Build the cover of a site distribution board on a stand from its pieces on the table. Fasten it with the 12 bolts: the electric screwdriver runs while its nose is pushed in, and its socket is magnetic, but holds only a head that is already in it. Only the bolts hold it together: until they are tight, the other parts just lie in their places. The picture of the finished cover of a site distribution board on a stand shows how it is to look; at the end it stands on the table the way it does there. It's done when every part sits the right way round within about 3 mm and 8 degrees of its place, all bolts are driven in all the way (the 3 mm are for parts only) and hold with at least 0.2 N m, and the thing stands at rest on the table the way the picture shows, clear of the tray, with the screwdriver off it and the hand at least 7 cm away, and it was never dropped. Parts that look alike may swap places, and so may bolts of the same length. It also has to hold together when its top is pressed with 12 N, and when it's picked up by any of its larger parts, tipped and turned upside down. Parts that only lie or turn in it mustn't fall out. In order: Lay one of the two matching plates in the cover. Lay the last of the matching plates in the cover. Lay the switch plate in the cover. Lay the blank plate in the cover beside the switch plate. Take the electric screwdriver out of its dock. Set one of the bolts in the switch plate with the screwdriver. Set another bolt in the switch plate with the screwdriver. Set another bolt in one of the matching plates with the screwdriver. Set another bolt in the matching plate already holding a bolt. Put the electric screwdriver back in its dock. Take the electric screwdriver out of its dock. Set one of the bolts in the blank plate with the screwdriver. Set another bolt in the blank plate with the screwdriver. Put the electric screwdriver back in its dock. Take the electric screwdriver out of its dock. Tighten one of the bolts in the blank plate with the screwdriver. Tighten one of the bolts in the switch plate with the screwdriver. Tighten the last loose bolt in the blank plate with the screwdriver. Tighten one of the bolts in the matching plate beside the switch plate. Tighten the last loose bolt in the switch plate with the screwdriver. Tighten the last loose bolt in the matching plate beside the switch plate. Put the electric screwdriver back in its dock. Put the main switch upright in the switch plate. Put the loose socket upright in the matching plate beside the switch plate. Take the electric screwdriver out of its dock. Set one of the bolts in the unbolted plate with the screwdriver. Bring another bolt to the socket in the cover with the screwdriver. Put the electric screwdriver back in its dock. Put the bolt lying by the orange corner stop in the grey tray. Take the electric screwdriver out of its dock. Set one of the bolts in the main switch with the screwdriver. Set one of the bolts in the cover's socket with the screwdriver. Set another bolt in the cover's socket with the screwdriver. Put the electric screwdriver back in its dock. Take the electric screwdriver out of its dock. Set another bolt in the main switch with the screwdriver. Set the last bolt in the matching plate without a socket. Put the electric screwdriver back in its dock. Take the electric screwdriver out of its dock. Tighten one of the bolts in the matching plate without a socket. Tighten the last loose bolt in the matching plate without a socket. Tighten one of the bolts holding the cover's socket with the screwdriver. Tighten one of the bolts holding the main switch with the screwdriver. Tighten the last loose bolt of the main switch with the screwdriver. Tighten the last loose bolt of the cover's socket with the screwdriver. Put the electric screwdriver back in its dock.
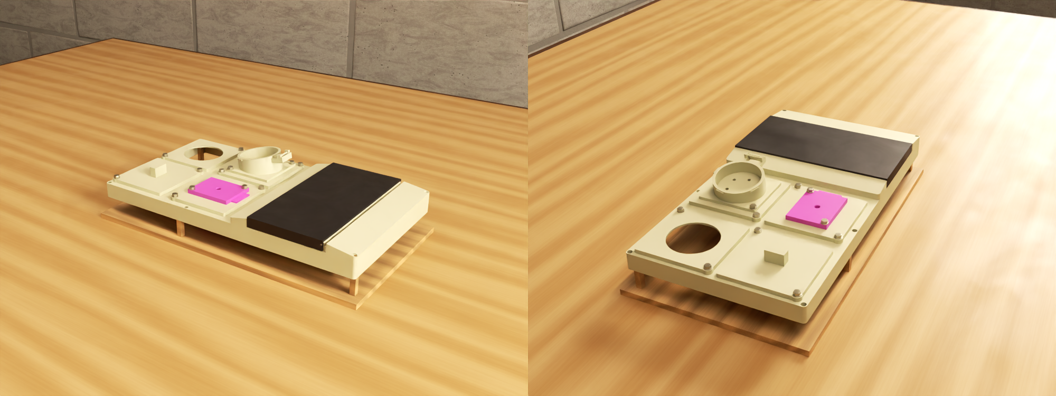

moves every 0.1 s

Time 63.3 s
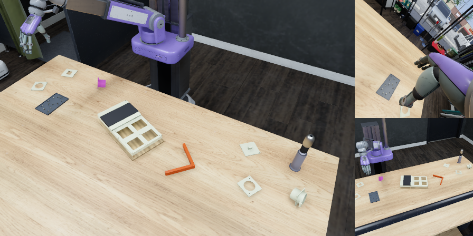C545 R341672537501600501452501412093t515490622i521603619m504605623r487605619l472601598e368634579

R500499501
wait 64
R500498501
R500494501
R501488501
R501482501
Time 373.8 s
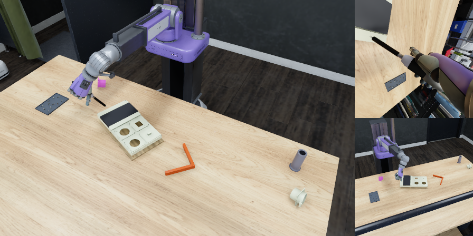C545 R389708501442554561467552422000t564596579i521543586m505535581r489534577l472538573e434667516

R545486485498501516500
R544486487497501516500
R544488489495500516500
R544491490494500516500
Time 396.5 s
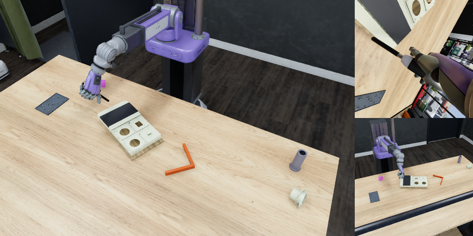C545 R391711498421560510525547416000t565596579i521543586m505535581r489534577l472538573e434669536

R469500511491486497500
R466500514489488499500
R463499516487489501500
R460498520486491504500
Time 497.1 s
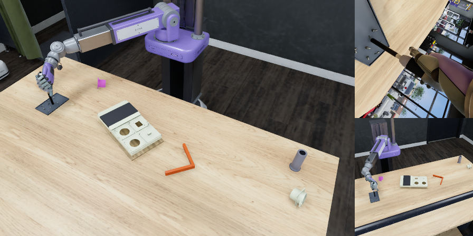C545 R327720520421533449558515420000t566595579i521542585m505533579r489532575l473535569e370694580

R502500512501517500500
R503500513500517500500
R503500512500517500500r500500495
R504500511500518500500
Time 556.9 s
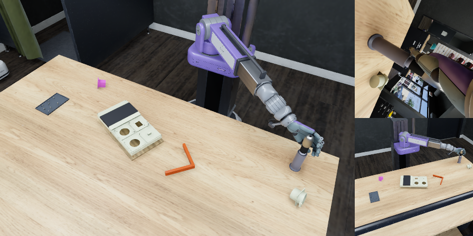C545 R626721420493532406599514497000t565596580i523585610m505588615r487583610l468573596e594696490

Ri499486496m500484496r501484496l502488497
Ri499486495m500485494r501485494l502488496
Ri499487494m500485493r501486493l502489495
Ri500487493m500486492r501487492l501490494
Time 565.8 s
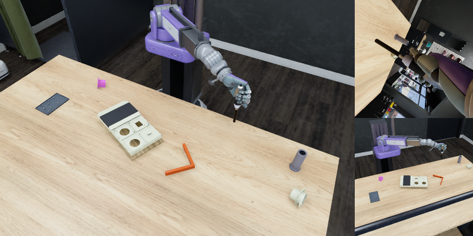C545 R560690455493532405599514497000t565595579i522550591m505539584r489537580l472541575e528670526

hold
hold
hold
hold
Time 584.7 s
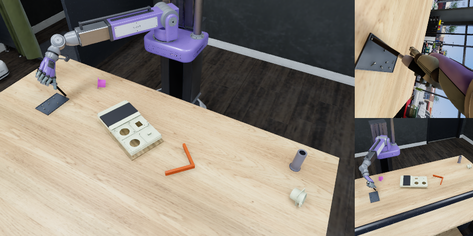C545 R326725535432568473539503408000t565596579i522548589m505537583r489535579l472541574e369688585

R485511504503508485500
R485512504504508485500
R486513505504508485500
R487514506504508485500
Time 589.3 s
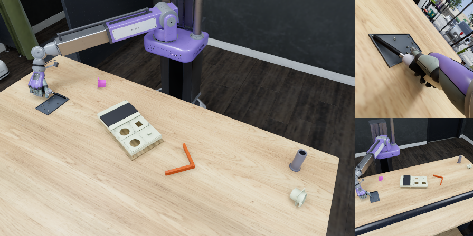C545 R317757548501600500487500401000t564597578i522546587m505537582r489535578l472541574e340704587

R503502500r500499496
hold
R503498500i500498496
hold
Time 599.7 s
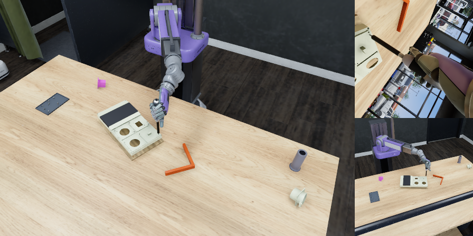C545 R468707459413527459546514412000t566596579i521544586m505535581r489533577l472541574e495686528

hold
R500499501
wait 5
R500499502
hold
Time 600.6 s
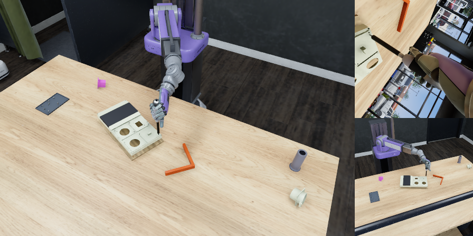C545 R468707459413527459546514412000t566596579i521544586m505535581r489533577l472541574e495687528

R499499501
R499499501
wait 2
Ri500498496
hold
R500499501
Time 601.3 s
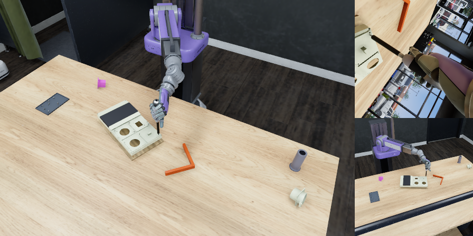C545 R468708459413527459546514412000t566596579i521544586m505535581r489533577l472541574e495687528

Ri500498495
R500499501
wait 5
R500497501
R501497501
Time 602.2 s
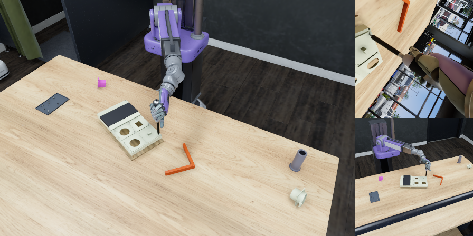C545 R468708459413527459546514412000t566596579i521544585m505535581r489533577l472541574e495687528

R503497502
hold
R501499501
hold
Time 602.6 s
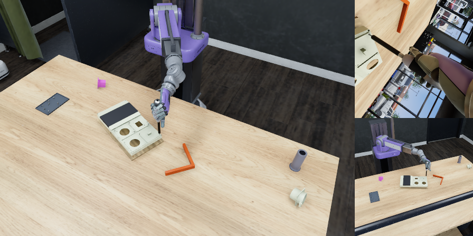C545 R469708459413527459546514412000t566596579i521544585m505535581r489533577l472541574e496687528

hold
R499499501
R499500501
hold
hold
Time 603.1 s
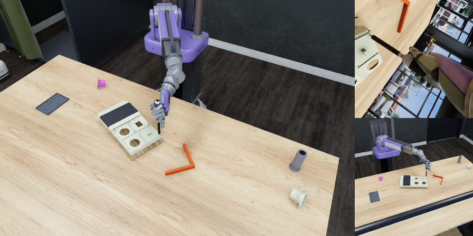C545 R469708459413527459546514412000t566596579i521544585m505535581r489533577l472541574e496687528

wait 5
R499500501
hold
R499500501
R500500501
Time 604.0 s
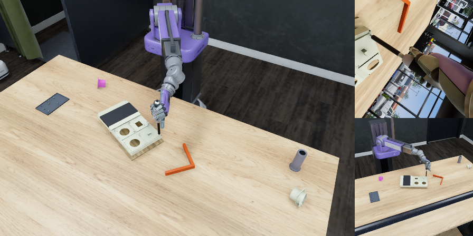C545 R468709459413527459546514412000t566596579i521544585m505535581r489533577l472541574e496688528

R500500501
hold
hold
R500499502
R499500502
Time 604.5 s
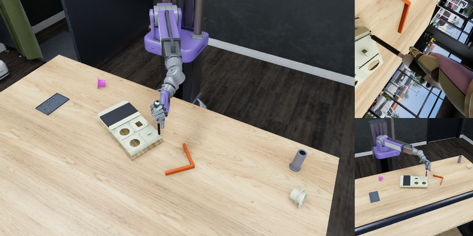C545 R468709459413527459546514412000t566596579i521544585m505535581r489533577l472541574e496688528

hold
R499499501
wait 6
R500498501
hold
hold
hold
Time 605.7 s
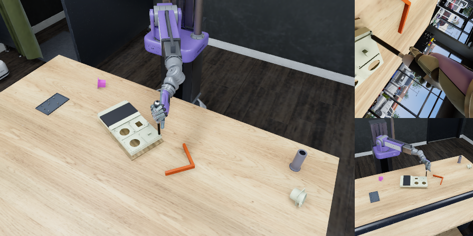C545 R468709459413527459546514412000t566596579i521544585m505535581r489533577l472541574e496688528

hold
hold
R499499501
hold
R499500501
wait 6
R500499501
R500498501
R500497501
hold
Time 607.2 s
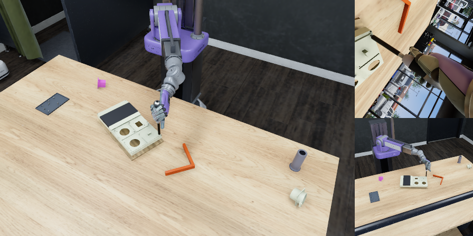C545 R468709459413527459546514412000t566596579i521544585m505535581r489533577l472541574e496688528

R500498501
hold
R500499501
hold
R500499501
R500500501
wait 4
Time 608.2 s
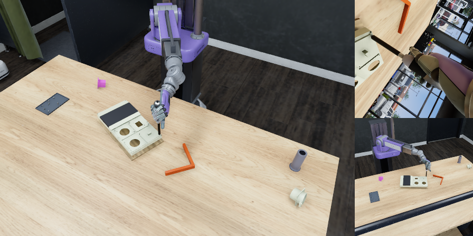C545 R469709459413528459546514412000t566596579i521544585m505535581r489533577l472541574e496688528

hold
hold
R499499501
R499498501
R499497501
R500497502
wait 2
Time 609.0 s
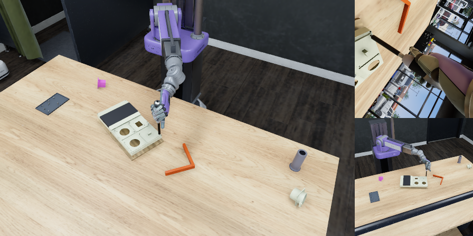C545 R469709459413527459546514412000t566596579i521544585m505535581r489533577l472541574e496688528

hold
R500499501
R500500502
hold
R499499501
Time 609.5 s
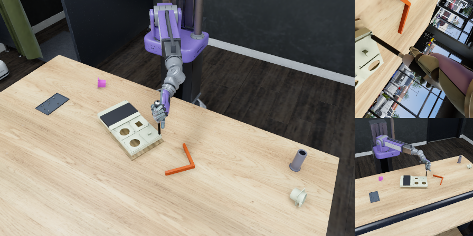C545 R469709459413527459546514412000t566596579i521544585m505535581r489533577l472541574e496688528

hold
hold
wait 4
R500497501
hold
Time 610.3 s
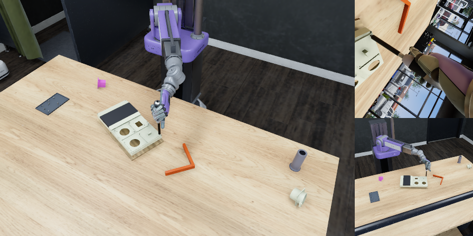C545 R469709459413527459546514412000t566596579i521544585m505535581r489533577l472541574e496688528

R499498501
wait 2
R500499500
hold
R500499501
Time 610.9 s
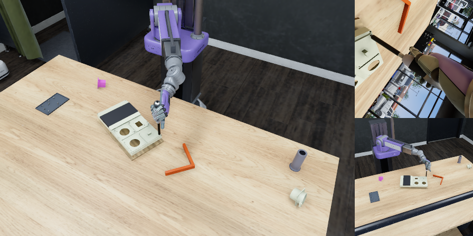C545 R469709458413527459546514412000t566596579i521544585m505535581r489533577l472541574e496688528

R500499502
hold
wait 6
R500498501
R499497501
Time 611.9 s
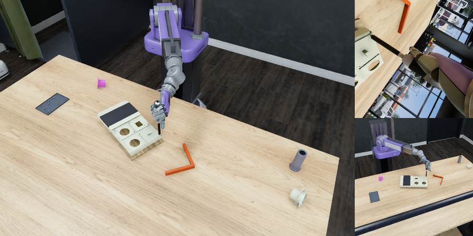C545 R469709459413527459546514412000t566596579i521544585m506535581r489533577l472541574e496688528

hold
R498498502
R499499502
hold
R500499501
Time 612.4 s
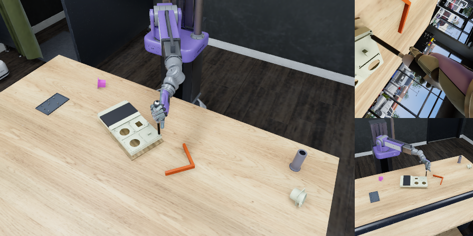C545 R468709459413527459546514412000t566596579i521544585m506535581r489533577l472541574e496688528

hold
R499499501
hold
R500499501
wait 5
R500497501
hold
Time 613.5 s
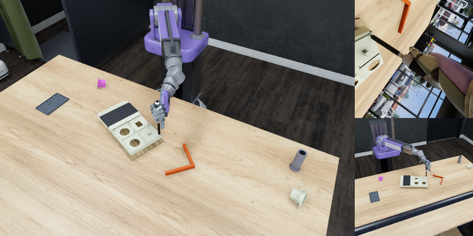C545 R468709459413527459546514412000t566596579i521544585m506535581r489533577l472541574e496688528

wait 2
R499499501
hold
R500499501
R500499501
hold
R499499501
hold
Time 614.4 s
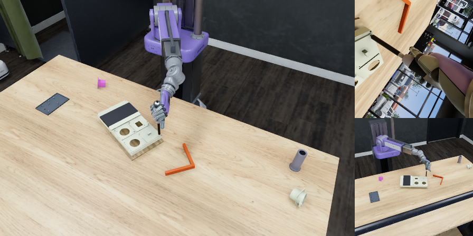C545 R468709459413527459546514412000t566596579i521544585m506535581r489533577l472541574e496688528

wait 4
R500498501
R500497501
R499497502
R499498503
hold
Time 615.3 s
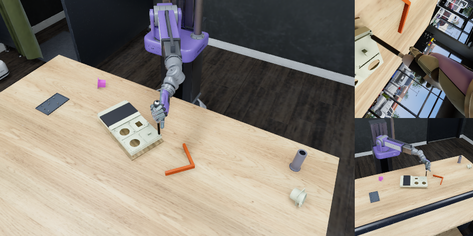C545 R468709459413527459546514412000t566596579i521544585m506535581r489533577l472541574e496688528

R500499502
hold
R500499501
R500500501
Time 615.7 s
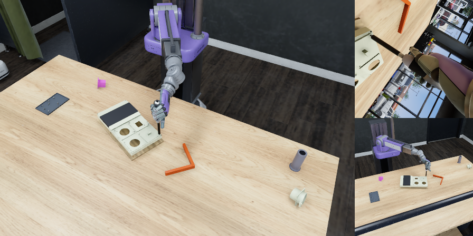C545 R468709459413527459546514412000t565596579i521544585m505535581r489533577l472541574e496688529

hold
hold
hold
hold
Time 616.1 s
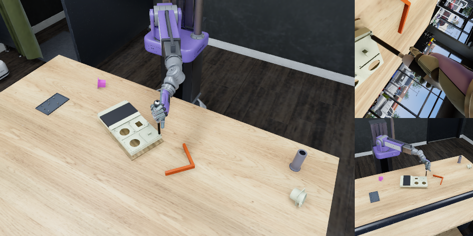C545 R468709459413528459546514412000t565596579i521544585m505535581r489533577l472541574e496688529

hold
hold
hold
R499498501
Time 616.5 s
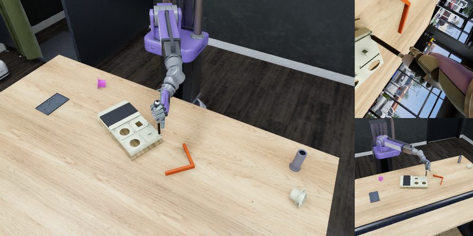C545 R468709459413528459546513412000t565596578i521544586m505535581r489533577l472541574e496688529

R499497500
R499498499
hold
R500499500
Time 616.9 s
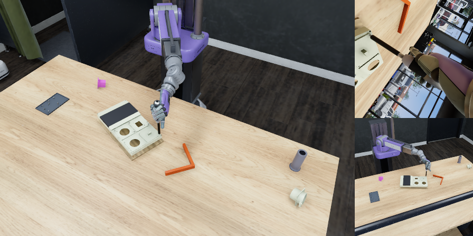C545 R468709459413528459546514412000t565596578i521544585m505535581r489533577l472541574e496688528

R500500500
hold
hold
R499501501
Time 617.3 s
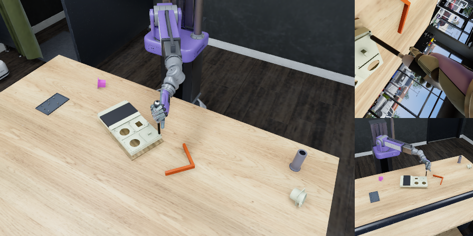C545 R468709458413528459546514412000t565596579i521544585m505535581r489533577l472541574e496688528

hold
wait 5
R500499500500500501500
R500498500
R500498502
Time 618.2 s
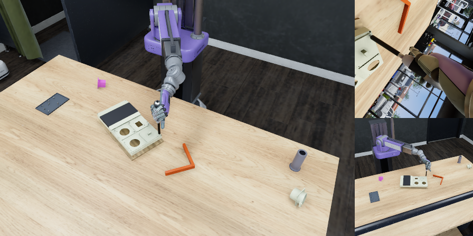C545 R469709458413528459546515412000t565596579i521544585m505535581r489533577l472541574e496687528

R500497503
hold
R500496502
hold
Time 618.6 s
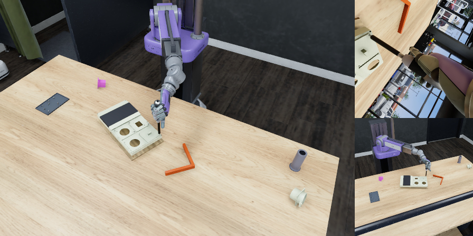C545 R469708459413527459546514412000t565596579i521544585m505535581r489533577l472541574e496687528

R500496501
hold
hold
hold
hold
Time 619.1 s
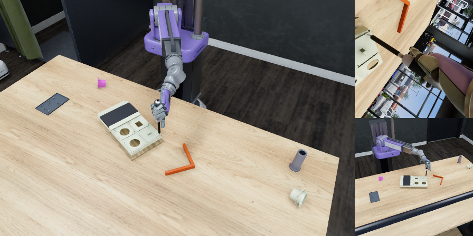C545 R469708459413527459546514412000t565596579i521544585m505535581r489533577l472541574e496687528

hold
R500497502
R501495502
R503494501
R504495501
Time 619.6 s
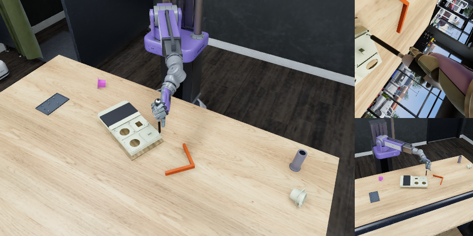C545 R470707459413527459546514412000t565596579i521544585m505535581r489533577l472541574e497686528

R502496501
hold
hold
hold
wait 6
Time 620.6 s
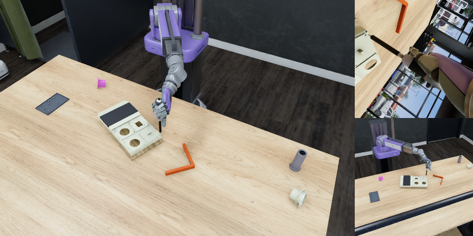C545 R470706459413527459546514412000t565596579i521544585m505535581r489533577l472541574e497685528

hold
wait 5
R499499502
R497499502
R495499502
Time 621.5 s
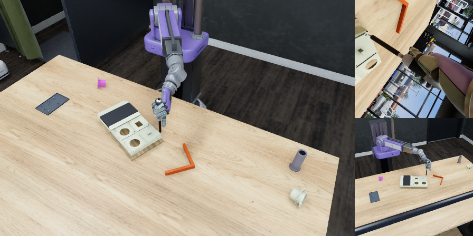C545 R470706459413527459546514412000t565596579i521544585m505535581r489533577l472541574e497686528

R494499501
R496500501
R499501501
R500501501
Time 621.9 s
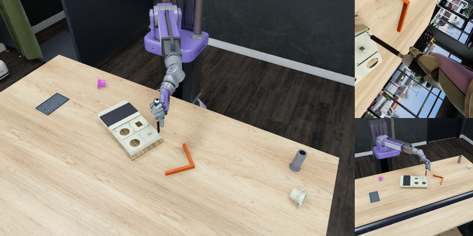C545 R468707459413527459546514412000t565596579i521544585m505535581r489533577l472541574e496686529

hold
hold
R500499501
hold
R499500502
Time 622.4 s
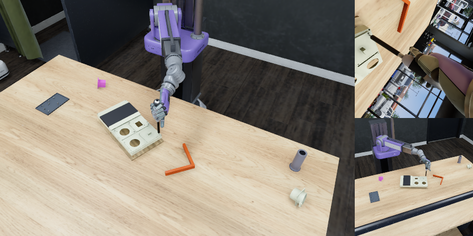C545 R468707459413527459546514412000t565596579i521544585m505535581r489533577l472541574e496687528

hold
hold
hold
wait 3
R500499501
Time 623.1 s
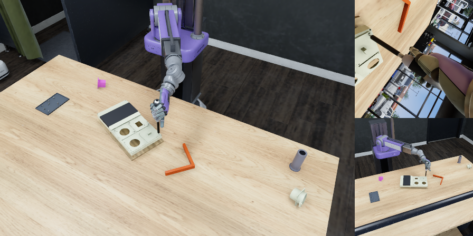C545 R468708459413527459546514412000t565596579i521544585m505535581r489533577l472541574e496687529

hold
hold
hold
hold
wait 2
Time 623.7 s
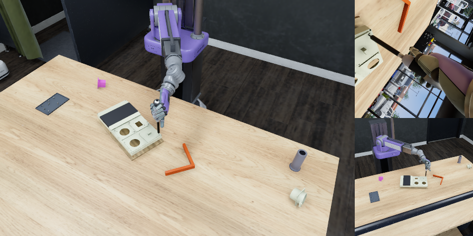C545 R468708459413527459546514412000t565596579i521544585m505535581r489533577l472541574e496687529

R499498501
R499497501
R500496501
R502497501
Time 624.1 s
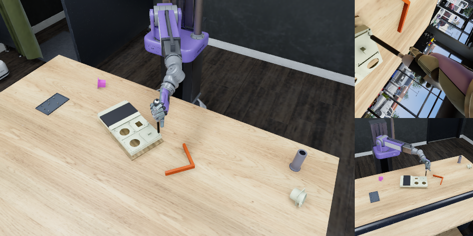C545 R468707459413527459546514412000t565596579i521544585m505535581r489533577l472541574e496686529

R503498501
R501499501
R500500501
hold
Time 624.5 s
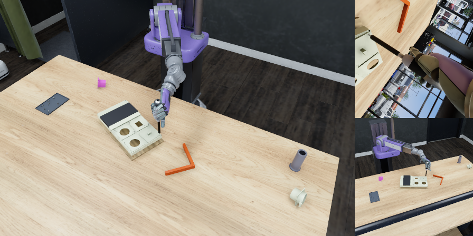C545 R469708459413527459546514412000t565596579i521544585m505535581r489533577l472541574e496687528

hold
R500500501
hold
hold
hold
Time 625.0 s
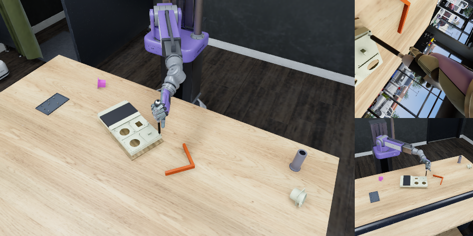C545 R469708459413527459546514412000t565596579i521544585m505535581r489533577l472541574e496687528

R499498501500500499500
hold
hold
hold
R500499500
